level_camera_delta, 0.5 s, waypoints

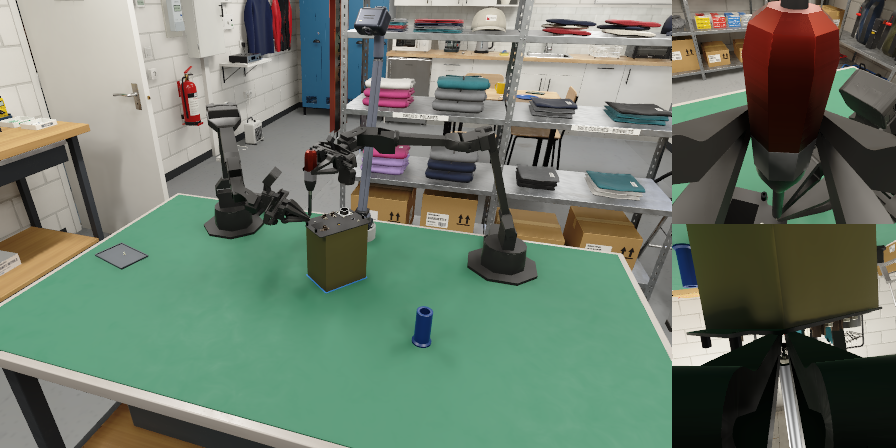R -83 551 1125, 94 27 -18, 20 -6 98, 2. L -67 409 1122, -71 27 -65, -68 -2 73, 33. Camera 1507, 0 45 89, 100 0 0

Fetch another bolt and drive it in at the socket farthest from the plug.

R499500499500500501498 L502506500500501502490
